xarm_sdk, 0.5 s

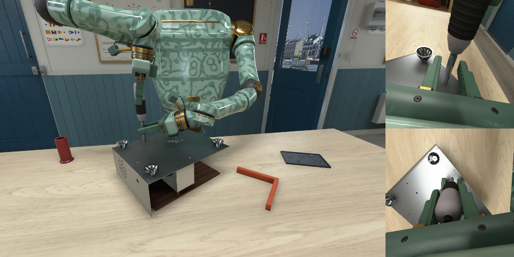R 395 -211 251, 2 -19 -98, -100 -9 0, 31. L 395 -207 151, -19 -95 -25, -98 20 0, 28. Base. Camera 980 -120 364, -93 13 -35, 14 99 -1
right.set_servo_cartesian([394.6, -211.1, 251.2, 180.0, -10.9, -84.8])
right.set_gripper_position(238)
left.set_servo_cartesian([395.0, -207.1, 150.8, -179.8, -75.5, -101.5])
left.set_gripper_position(213)
base.move(0.0, 0.0, 0.0)

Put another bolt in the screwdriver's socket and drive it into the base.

right.set_servo_cartesian([394.2, -211.2, 245.7, 179.7, -11.2, -84.7])
right.set_gripper_position(164)
left.set_servo_cartesian([395.5, -207.1, 150.5, -180.0, -75.6, -101.3])
